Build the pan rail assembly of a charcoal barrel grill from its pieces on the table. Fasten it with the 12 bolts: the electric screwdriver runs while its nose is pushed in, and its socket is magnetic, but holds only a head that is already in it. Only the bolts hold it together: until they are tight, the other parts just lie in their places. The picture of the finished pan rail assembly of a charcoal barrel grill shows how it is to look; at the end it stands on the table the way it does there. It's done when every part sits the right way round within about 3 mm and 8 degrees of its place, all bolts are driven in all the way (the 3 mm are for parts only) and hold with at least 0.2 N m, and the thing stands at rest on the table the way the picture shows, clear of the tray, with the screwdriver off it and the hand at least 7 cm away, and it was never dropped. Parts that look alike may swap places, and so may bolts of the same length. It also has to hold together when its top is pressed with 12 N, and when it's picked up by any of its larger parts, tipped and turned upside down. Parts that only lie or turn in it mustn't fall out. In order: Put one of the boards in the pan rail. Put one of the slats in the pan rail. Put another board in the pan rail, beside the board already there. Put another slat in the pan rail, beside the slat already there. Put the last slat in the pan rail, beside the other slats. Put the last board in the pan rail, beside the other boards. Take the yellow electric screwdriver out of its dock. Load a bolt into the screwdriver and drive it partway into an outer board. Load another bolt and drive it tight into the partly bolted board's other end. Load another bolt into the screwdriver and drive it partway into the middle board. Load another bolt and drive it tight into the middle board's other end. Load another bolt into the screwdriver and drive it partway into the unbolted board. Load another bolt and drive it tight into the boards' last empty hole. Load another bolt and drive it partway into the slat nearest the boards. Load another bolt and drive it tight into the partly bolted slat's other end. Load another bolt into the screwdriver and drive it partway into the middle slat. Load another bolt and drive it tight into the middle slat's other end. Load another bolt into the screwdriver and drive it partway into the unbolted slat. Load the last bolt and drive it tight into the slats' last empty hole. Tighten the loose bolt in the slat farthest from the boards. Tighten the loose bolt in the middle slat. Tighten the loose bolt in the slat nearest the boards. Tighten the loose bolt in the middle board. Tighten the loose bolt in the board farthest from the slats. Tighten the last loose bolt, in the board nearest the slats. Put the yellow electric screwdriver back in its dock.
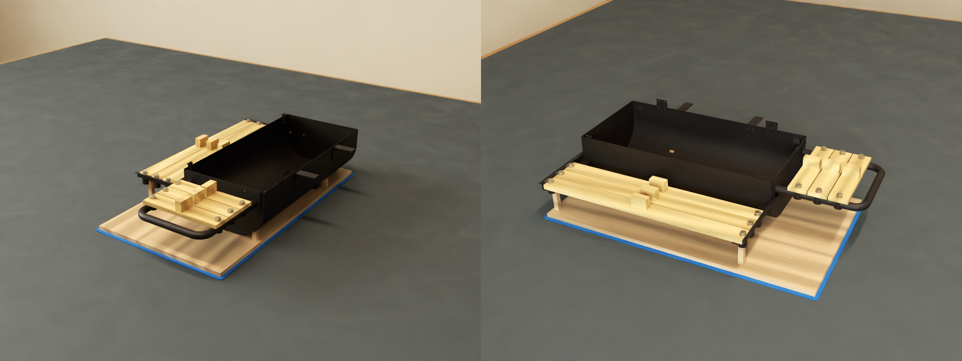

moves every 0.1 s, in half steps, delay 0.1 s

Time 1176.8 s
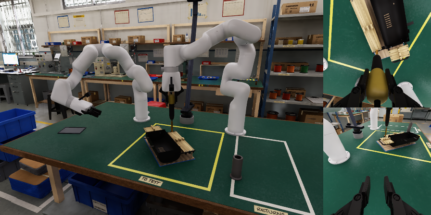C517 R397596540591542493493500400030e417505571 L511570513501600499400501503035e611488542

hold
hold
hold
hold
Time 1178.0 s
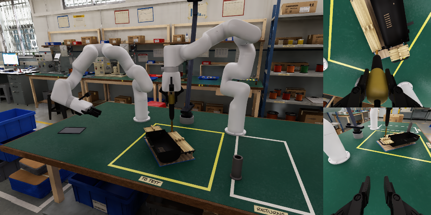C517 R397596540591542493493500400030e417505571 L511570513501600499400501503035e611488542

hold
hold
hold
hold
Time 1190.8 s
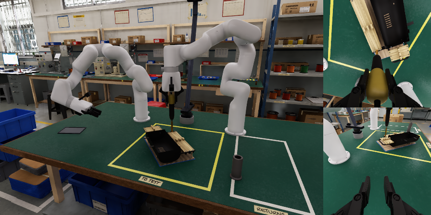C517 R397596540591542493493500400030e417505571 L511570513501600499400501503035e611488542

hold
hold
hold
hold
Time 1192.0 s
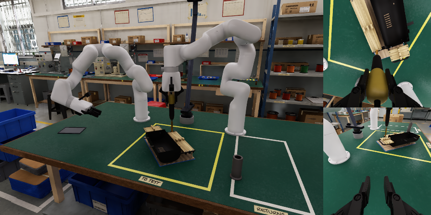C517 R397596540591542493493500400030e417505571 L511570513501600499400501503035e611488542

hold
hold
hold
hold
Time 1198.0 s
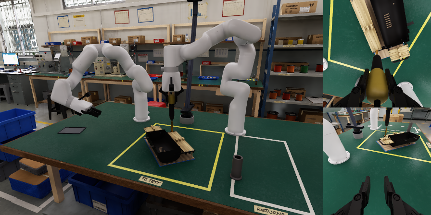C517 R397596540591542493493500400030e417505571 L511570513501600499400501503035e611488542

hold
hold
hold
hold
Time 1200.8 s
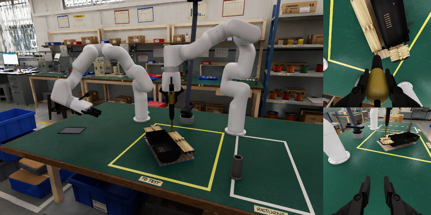C517 R397596540591542493493500400030e417505571 L511570513501600499400501503035e611488542

hold
hold
L500498500
L500502500
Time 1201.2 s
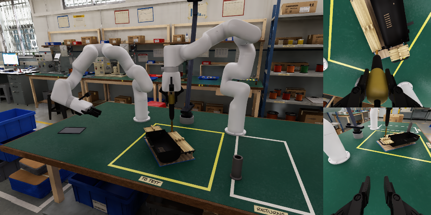C517 R397596540591542493493500400030e417505571 L511570513501600499400501503035e611488542

L500506500
L500510500
L500512500
L502512499
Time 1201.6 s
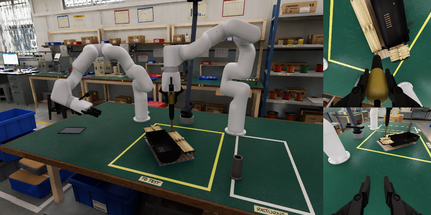C517 R397596540591542493493500400030e417505571 L510571513501600500400501503035e611488541

hold
hold
hold
hold
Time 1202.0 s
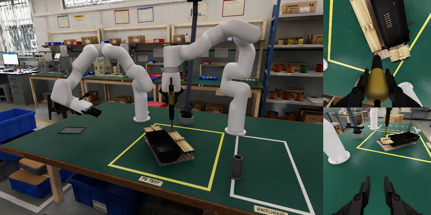C517 R397596540591542493493500400030e417505571 L511571513501600500400501503035e611488541

hold
hold
L503510501
hold
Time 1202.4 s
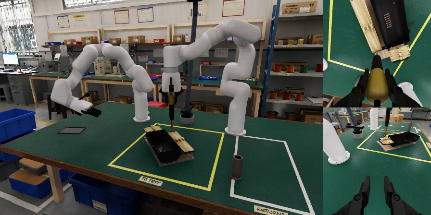C517 R397596540591542493493500400030e417505571 L511571513501600500400501503035e611488541

L503510501
hold
L503510501
hold
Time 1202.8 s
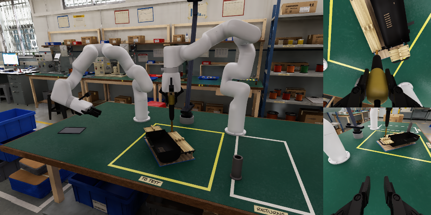C517 R397596540591542493493500400030e417505571 L511571513501600499400501503035e611488541

L501510502
hold
hold
L502510499
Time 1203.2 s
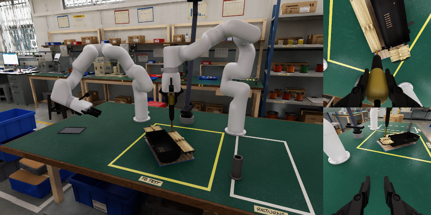C517 R397596540591542493493500400030e417505571 L511572513501600499400501503035e611488541

hold
hold
hold
L503512501
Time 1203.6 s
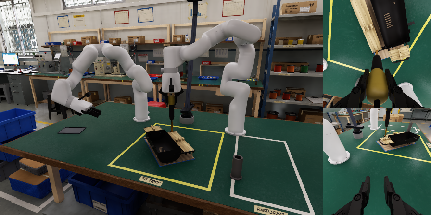C517 R397596540591542493493500400030e417505571 L511572513501600500400501503035e611488541

hold
hold
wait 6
L500512500
hold
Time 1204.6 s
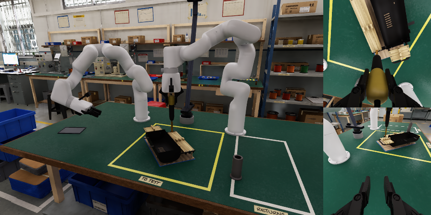C517 R397596540591542493493500400030e417505571 L511572513501600500400501503035e611488541

hold
L503510501
hold
hold
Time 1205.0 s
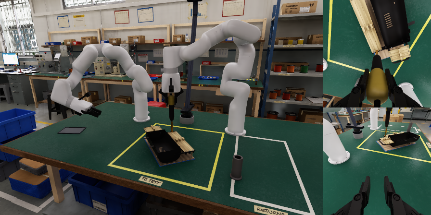C517 R397596540591542493493500400030e417505571 L510572513501600500400501503035e610488541

hold
hold
hold
L503504501
L503496501
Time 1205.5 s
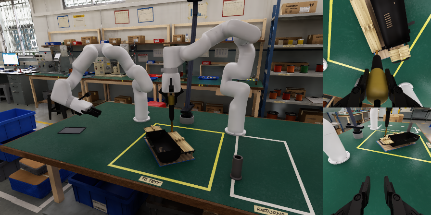C517 R397596540591542493493500400030e417505571 L510572513501600499400501503035e611488541

L505482502
L508474504
L517470507500500500500
L524482506501500502500
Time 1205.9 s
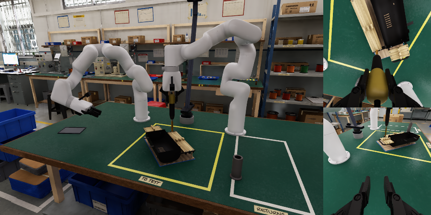C517 R397596540591542493493500400030e417505571 L512568513500600499400500503035e613488543

L524494506
L516496503
hold
hold
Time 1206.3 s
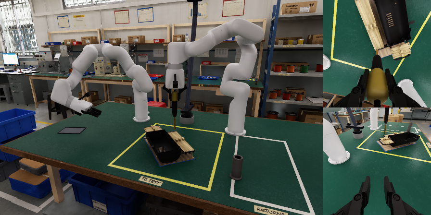C517 R397596540591542493493500400030e417505571 L516567514499600500400499503035e617488546

hold
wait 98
L500502500
L500508500
L501512502
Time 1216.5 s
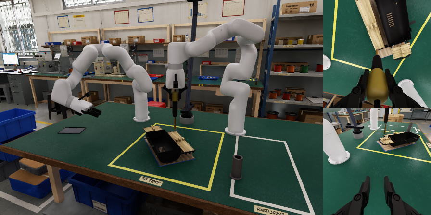C517 R397596540591542493493500400030e417505571 L516568514499600500400499503035e617488546

L500510500
L500506500
L502506499
hold
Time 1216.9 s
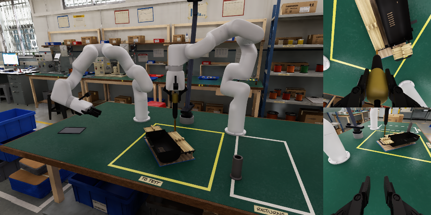C517 R397596540591542493493500400030e417505571 L516570514499600500400499503035e617488545

L500502500
hold
hold
hold
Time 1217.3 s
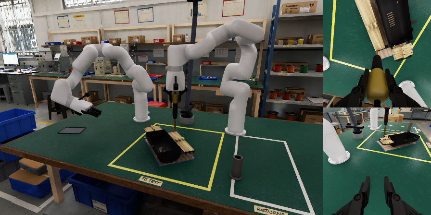C517 R397596540591542493493500400030e417505571 L516570514499600499400499503035e617488545

hold
hold
hold
hold
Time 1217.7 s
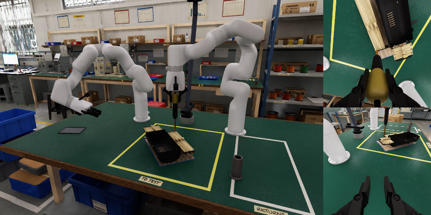C517 R397596540591542493493500400030e417505571 L516570514499600499400499503035e617488545

hold
hold
hold
hold
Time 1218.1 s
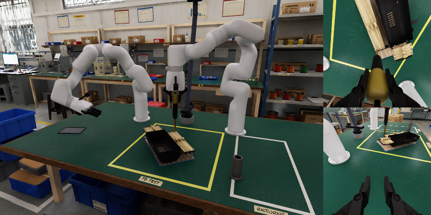C517 R397596540591542493493500400030e417505571 L516570514499600499400499503035e617488545

hold
hold
hold
hold
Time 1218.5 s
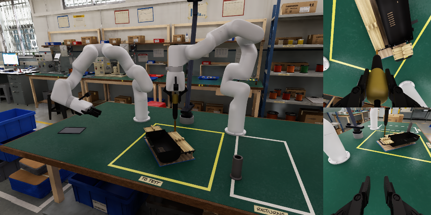C517 R397596540591542493493500400030e417505571 L516570514499600499400499503035e617488545

hold
hold
hold
hold
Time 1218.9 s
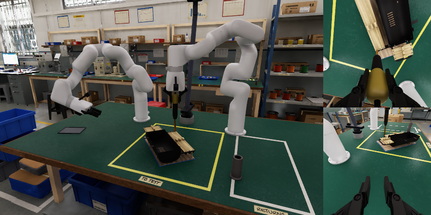C517 R397596540591542493493500400030e417505571 L516570514499600499400499503035e617488545

hold
hold
hold
hold
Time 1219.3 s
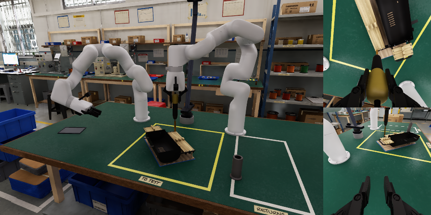C517 R397596540591542493493500400030e417505571 L516570514499600499400499503035e617488545

hold
hold
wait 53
L500498500
L500502500
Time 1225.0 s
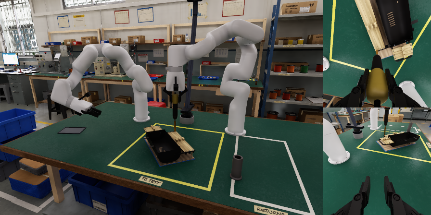C517 R397596540591542493493500400030e417505571 L516570514499600499400499503035e617488545

L500506500
L500512500
L503514501
L503512501
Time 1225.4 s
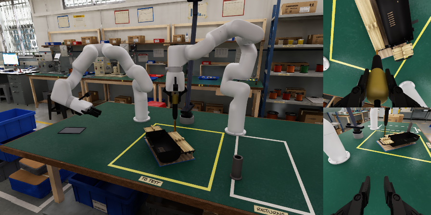C517 R397596540591542493493500400030e417505571 L516571514500600500400500503035e616488545

hold
hold
hold
hold
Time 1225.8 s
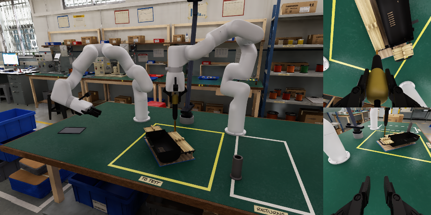C517 R397596540591542493493500400030e417505571 L516571514499600499400499503035e616488545

hold
hold
hold
hold
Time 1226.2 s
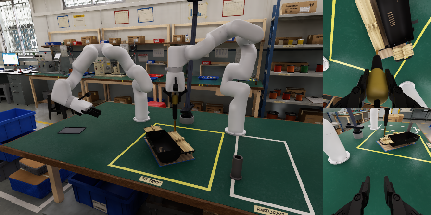C517 R397596540591542493493500400030e417505571 L516571514499600499400499503035e616488545

hold
L503510501
hold
hold
